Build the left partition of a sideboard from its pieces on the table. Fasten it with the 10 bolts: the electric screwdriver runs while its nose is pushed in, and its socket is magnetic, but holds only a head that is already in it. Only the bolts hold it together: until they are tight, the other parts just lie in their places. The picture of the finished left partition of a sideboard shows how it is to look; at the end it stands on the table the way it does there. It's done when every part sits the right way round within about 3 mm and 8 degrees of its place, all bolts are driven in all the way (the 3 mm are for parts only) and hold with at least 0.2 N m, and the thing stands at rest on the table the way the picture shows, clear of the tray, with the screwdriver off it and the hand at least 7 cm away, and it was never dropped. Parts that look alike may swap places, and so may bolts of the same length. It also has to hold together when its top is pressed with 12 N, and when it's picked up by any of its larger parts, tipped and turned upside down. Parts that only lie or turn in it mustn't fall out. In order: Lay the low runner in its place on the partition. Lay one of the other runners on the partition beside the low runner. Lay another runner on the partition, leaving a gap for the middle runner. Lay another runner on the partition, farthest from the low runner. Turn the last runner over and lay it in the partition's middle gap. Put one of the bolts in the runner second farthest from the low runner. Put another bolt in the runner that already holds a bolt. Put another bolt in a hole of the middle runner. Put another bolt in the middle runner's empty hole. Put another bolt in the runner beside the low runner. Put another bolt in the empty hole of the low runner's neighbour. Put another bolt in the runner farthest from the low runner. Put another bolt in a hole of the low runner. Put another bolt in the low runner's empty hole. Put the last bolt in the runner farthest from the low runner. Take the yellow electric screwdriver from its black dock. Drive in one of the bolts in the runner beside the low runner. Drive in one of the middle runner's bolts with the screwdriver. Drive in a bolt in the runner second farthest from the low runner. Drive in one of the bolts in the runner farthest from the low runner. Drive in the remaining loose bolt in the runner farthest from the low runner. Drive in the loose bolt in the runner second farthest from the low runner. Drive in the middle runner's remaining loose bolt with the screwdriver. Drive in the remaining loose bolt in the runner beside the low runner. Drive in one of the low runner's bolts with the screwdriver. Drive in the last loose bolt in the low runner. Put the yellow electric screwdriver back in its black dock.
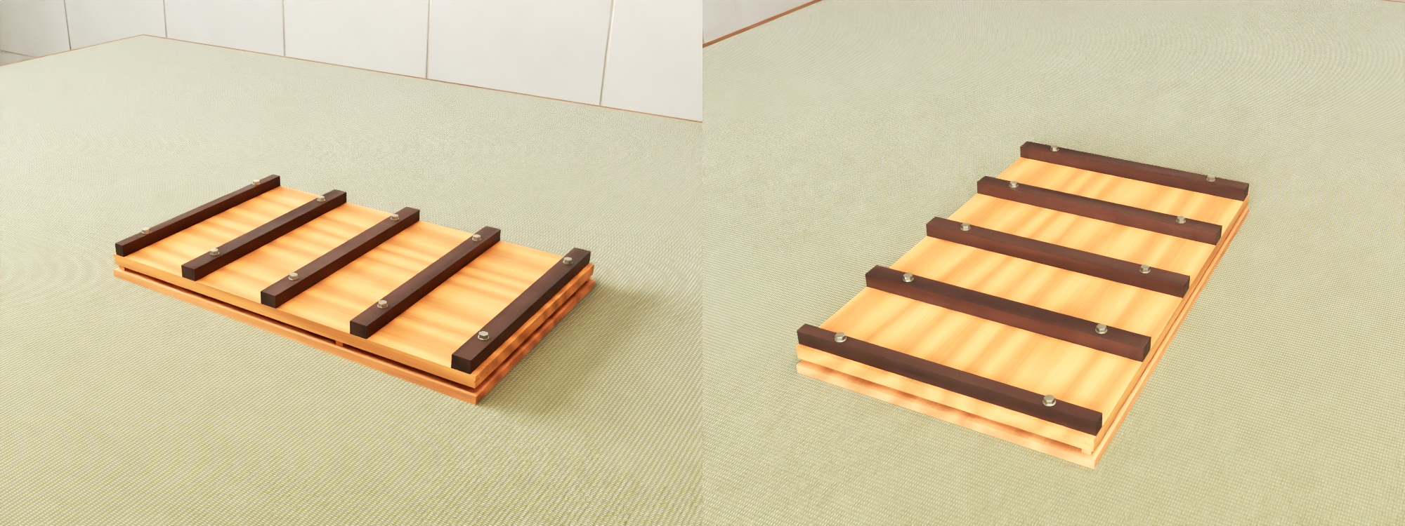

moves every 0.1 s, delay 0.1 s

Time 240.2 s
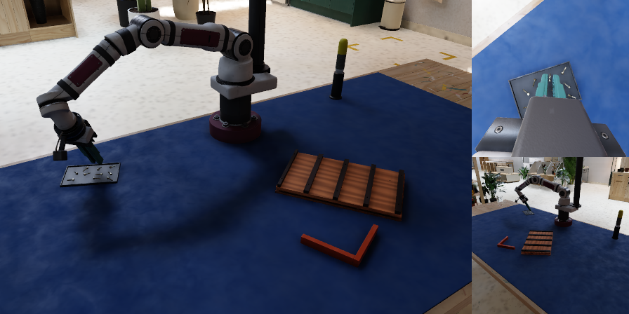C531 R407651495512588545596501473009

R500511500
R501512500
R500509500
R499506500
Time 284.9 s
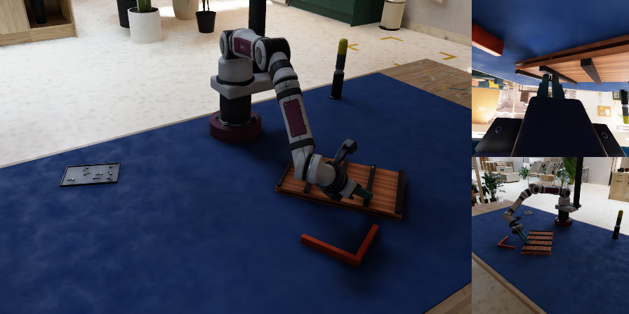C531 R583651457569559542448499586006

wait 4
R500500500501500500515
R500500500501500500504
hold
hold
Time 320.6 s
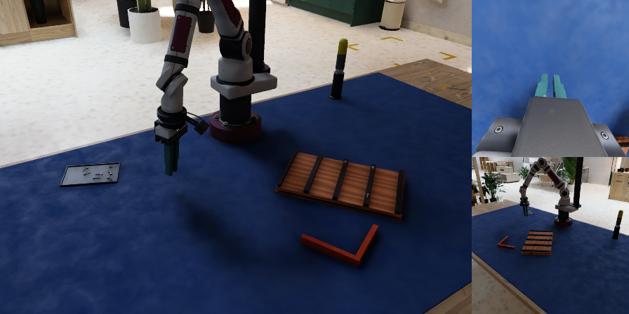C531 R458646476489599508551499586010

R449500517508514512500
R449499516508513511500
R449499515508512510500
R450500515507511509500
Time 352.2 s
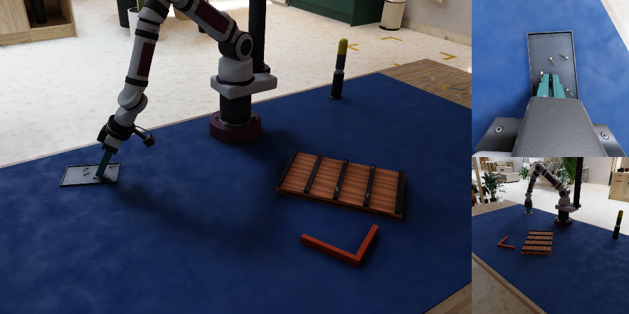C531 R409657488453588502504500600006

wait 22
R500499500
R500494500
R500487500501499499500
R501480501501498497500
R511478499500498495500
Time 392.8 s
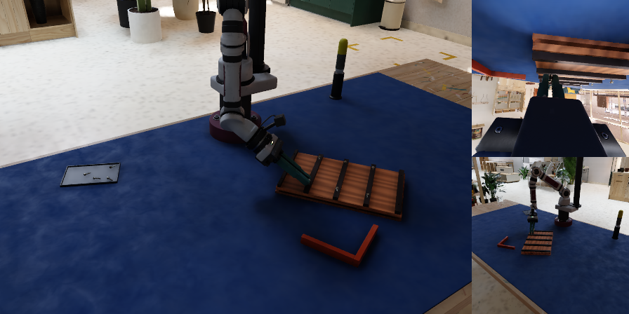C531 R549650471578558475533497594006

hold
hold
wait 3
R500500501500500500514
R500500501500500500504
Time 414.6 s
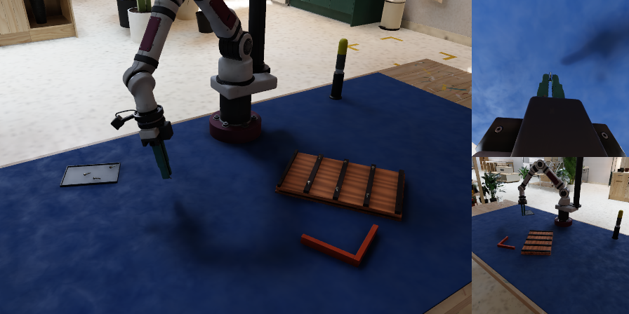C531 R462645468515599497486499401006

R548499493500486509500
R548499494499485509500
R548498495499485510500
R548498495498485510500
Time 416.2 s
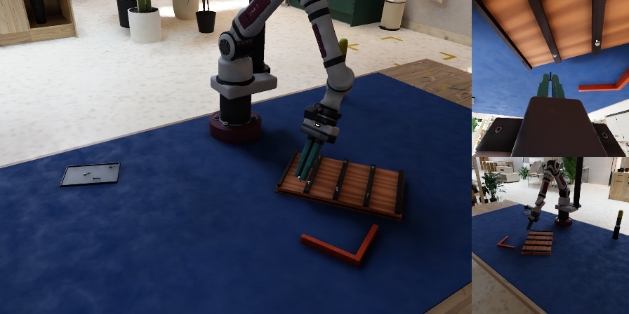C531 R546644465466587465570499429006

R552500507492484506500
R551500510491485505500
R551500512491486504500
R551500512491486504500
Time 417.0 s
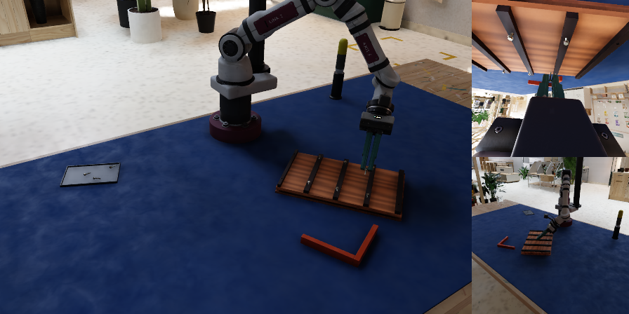C531 R589643475475568432593499464006

R549501516493489501500
R541504514494491501500
R529508510495493500500
R517510505497495500500
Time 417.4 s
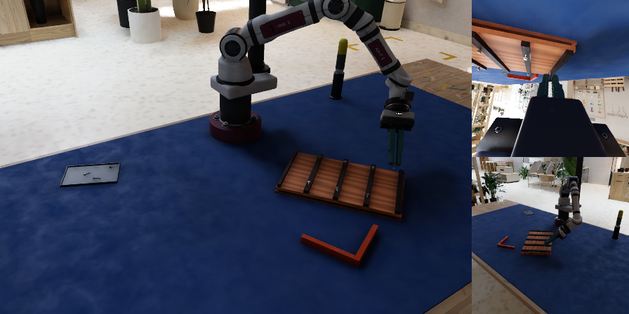C531 R609644482484560422598499479006

R508509502
R503506501
R501503500
hold
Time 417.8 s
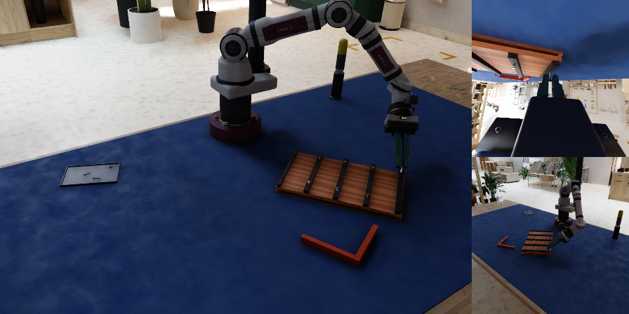C531 R614648483488558420599498484006

hold
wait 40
R500500499
R500501498
R501501497499500499500
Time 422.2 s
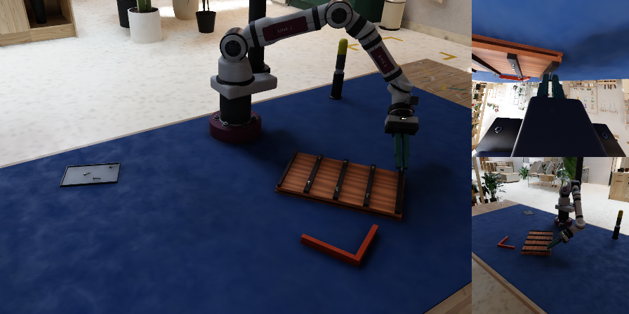C531 R614648483488558420599498484006

R501501498
R500502499
R500502500
R500502500
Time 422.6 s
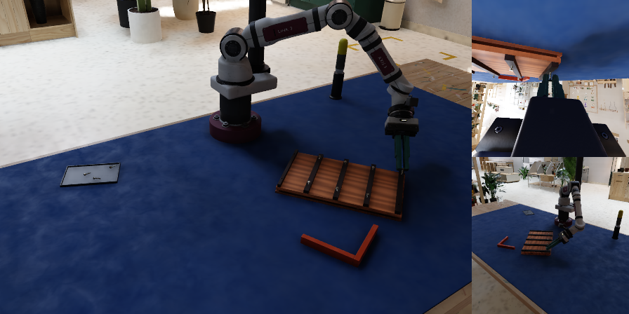C531 R614649482488558419599497484006

R500502500
R499502499
R500502500
R500503500
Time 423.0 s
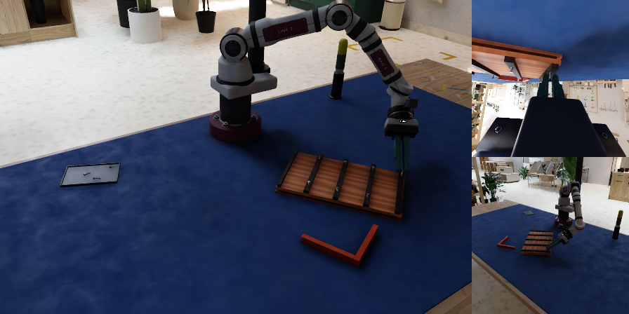C531 R614649482488558419599497484006

R500503500
R500502500
hold
hold
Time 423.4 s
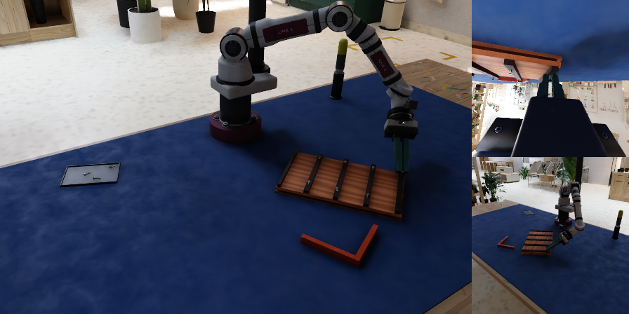C531 R614650482488558419599497484006

hold
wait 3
R500500500500500500514
R500500500500500500504
hold
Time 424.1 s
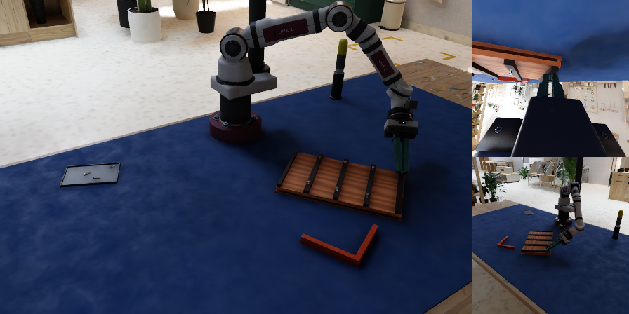C531 R614650482488558419599497484006

hold
hold
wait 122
R498497499
R496492499500501500500
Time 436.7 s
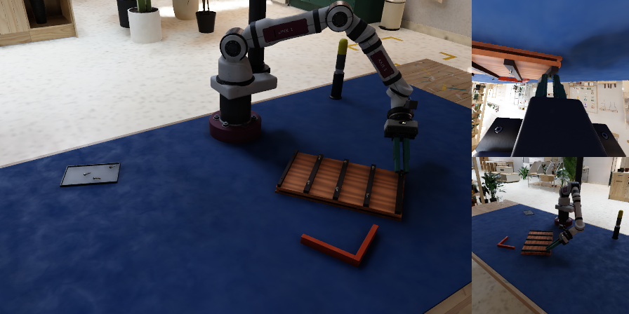C531 R614650482488558419599497484010

R486490495500506498500
R471492490500513494500
R460496487500519492500
R456498485499523491500
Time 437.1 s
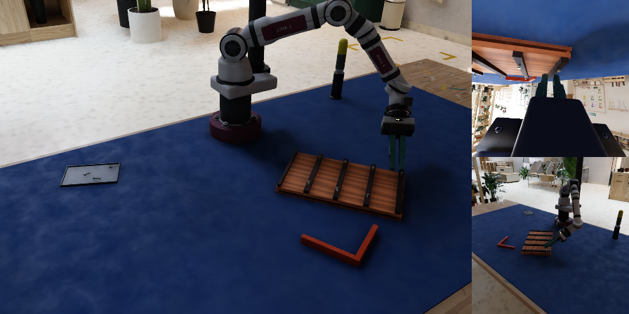C531 R607647480483558421596493475010

R454499485497526490500
R453500485496527489500
R454500486495528488500
R454500488494529488500
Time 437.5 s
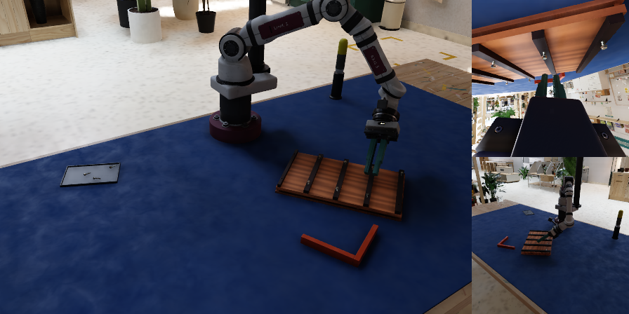C531 R588647473465560428579478443010

R455500489493530488500
R456499491492530488500
R457500493491530489500
R458500494490531490500
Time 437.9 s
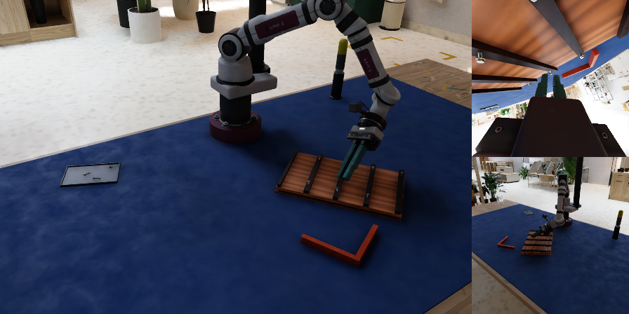C531 R568646468448562441542459419010

R459500495489531490500
R459500496488531491500
R460500498488532492500
R461500499487532492500
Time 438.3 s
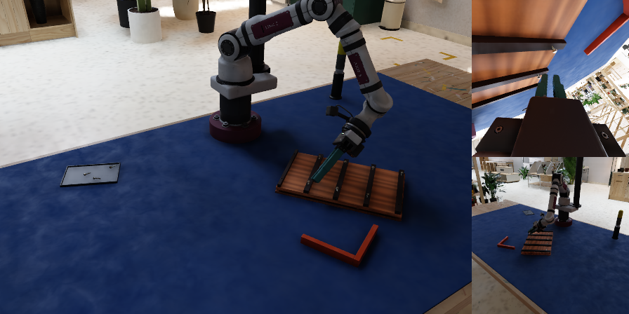C531 R550646465435563458497442418010

R462499498486532493500
R462499498486532494500
R463500499486532495500
R464500499486532496500
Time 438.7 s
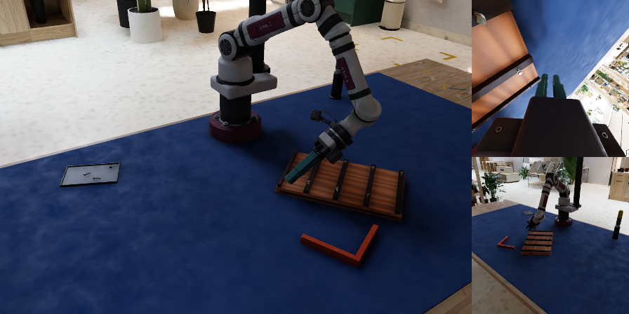C531 R533646464427565479455431444010

R466500499485532497500
R467500499485532498500
R466500499485532498500
R467500500485532499500
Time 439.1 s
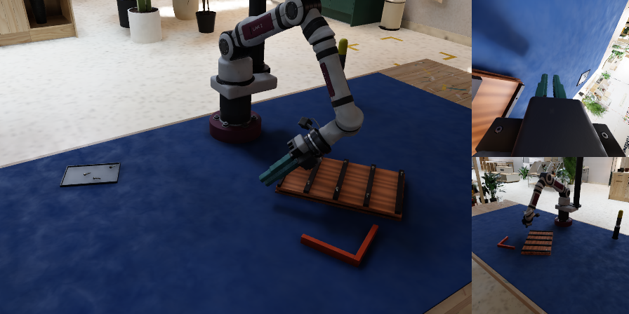C531 R518646464426567501434426488010

R468499501486532500500
R468499501486532501500
R467499502486532502500
R467500504487532503500
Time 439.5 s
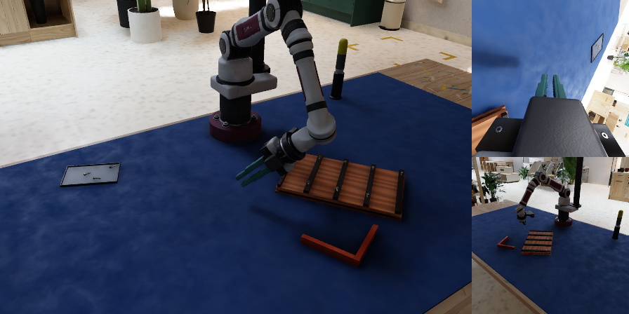C531 R503646464432570522439430537010

R468500504488531504500
R469500504488531504500
R470500505488531505500
R470500505489531505500
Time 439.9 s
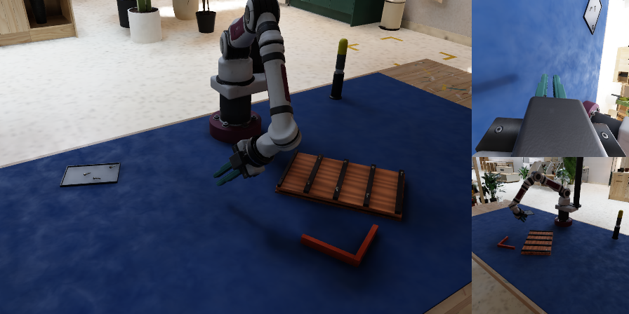C531 R489646466444573539470438572010

R471500506490530505500
R472500507491529506500
R472500507492528507500
R473500508493528506500
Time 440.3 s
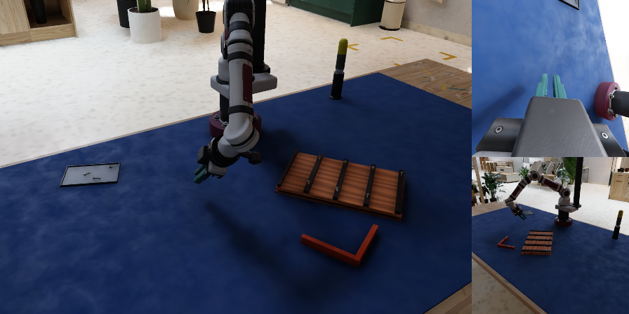C531 R476646469459576550512450586010

R474499508493527506500
R476499508494525506500
R476499508495524506500
R477500509496524506500
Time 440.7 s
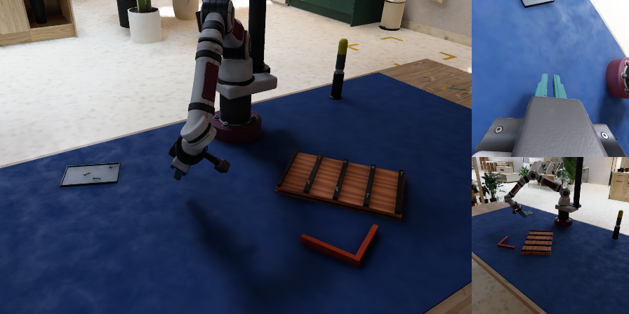C531 R465646472475579556550461577010

R478500509496523506500
R479500509496521506500
R480501509497520506500
R481501509498520505500
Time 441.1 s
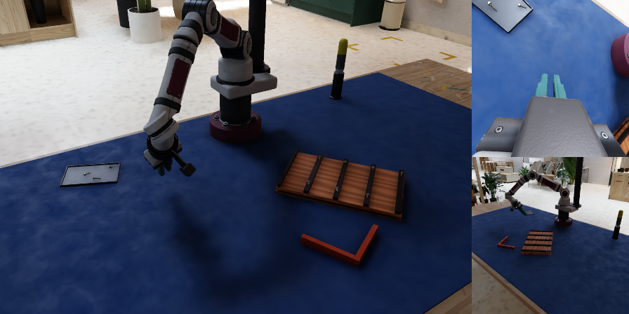C531 R456646476489581558577470556010

R481500509498519505500
R482500509498518505500
R483500508498518505500
R483500508498517505500
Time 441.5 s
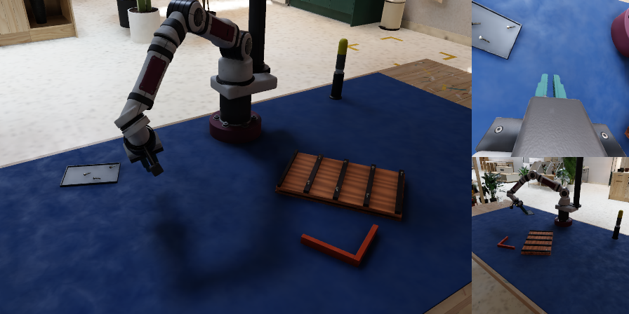C531 R447646480500582557592478531010

R483500509498517504500
R483500509499516504500
R483500509499516504500
R484500509499516504500
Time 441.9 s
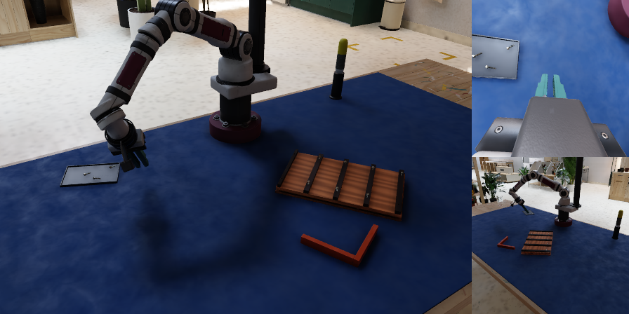C531 R440646484510584553599484507010

R484500509499515504500
R484500509499515504500
R484500509499515504500
R484500510500514504500
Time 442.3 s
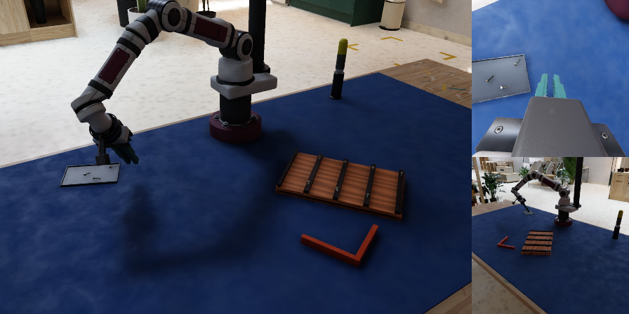C531 R433646488518586549598490483010

R484500510500514503500
R483500509499515503500
R483500509499515504500
R483500510500514504500
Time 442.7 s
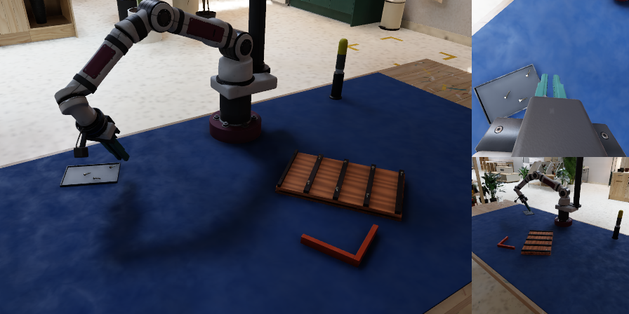C531 R426646492524587543592494461010

R483501510500514504500
R483503510500514503500
R486507508500512503500
R491512506500510502500
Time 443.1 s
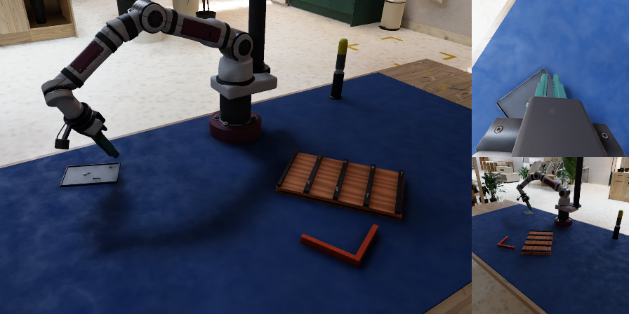C531 R418647496529588537581498442010

R495512503501507501500
R498508501501504500500
R499504500
hold
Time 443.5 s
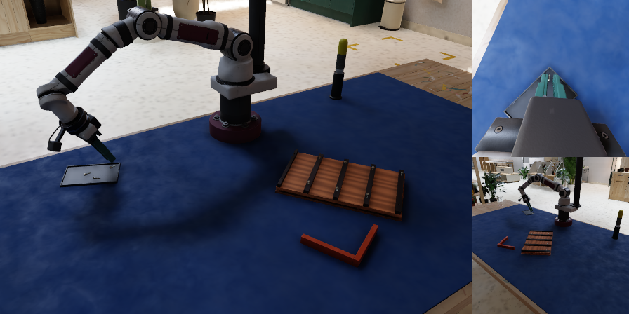C531 R416651498532588535574500433010

R500500500
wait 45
R500501500
R500504501
R500507501
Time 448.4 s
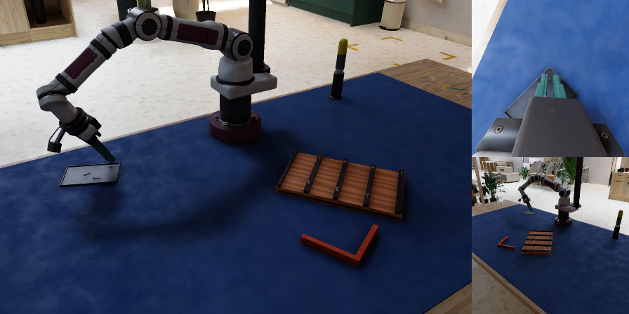C531 R416651498532588534574500433010

R500510500501500501500
R500512500501499501500
R500510500
R499507500
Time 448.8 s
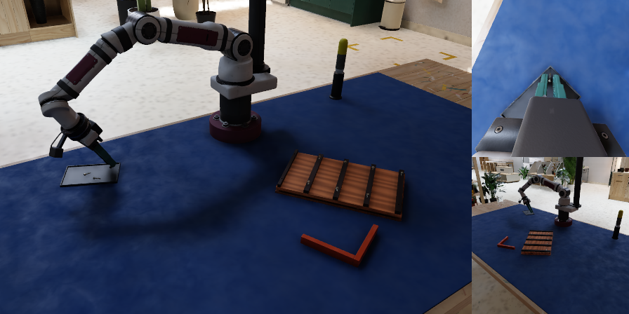C531 R416656498531588536574501433010

R500504500
R500502500
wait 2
R500502500500500500490
hold
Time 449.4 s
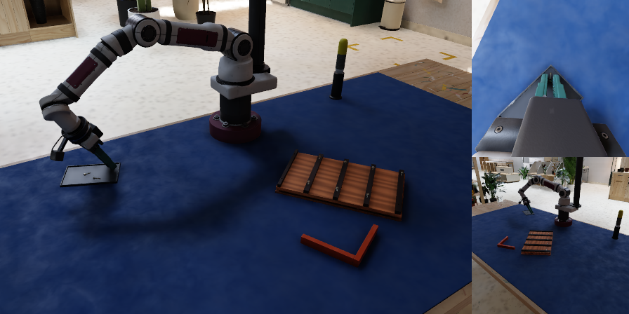C531 R416657498531588536575501433010

hold
hold
hold
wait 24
R500498500
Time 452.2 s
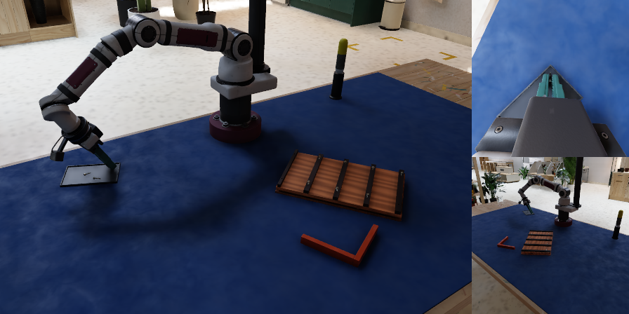C531 R416657498531588536575501433006

R499492500499498501500
R503482498497494502500
R509473496496488503500
R518474492494483504500
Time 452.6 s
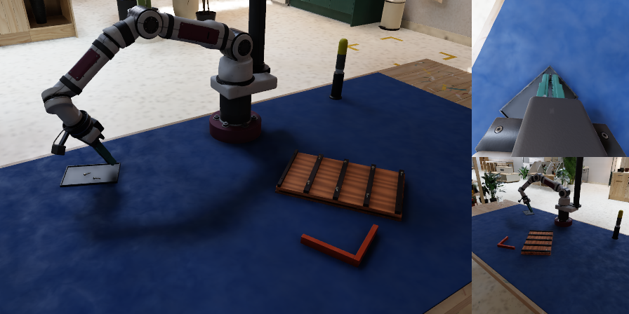C531 R417652497526590535579501438006

R530484487492481504500
R537492483491478503500
R539496482489476502500
R540498482488475502500
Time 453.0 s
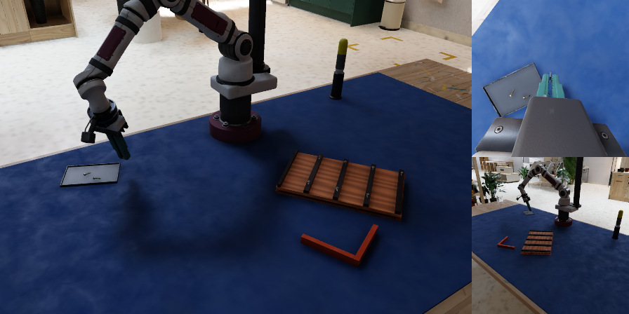C531 R430646492510595529594501466006

R541498482487474501500
R542498482486472499500
R541498482485471497500
R538498483486471496500
